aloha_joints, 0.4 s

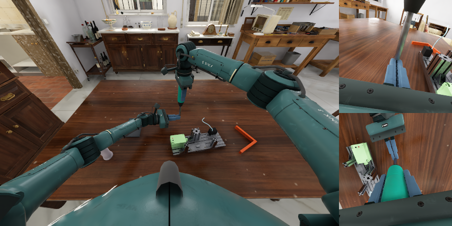R joints 87 10 -81 57 -96 95 -56, 579 -62 228, 0 0 -100, 98 21 0, 36. L joints 48 14 -70 48 -27 42 -111, 576 -52 74, 26 -95 -16, -97 -26 0, 2. Torso joints 406. Base. Head 0 45. Camera 111 0 576, 71 0 -71, 0 -100 0
[0.843, 0.243, -1.214, 0.837, -0.467, 0.730, -1.930, 0.02, 1.527, 0.176, -1.421, 0.987, -1.678, 1.665, -0.984, 0.33, 0.406, 0.000, 0.000, 0.000, -0.001, 0.787]

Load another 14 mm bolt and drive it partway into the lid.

[0.841, 0.238, -1.208, 0.826, -0.463, 0.739, -1.937, 0.13, 1.528, 0.176, -1.421, 0.987, -1.677, 1.666, -0.992, 0.00, 0.406, 0.000, 0.000, 0.000, 0.000, 0.787]
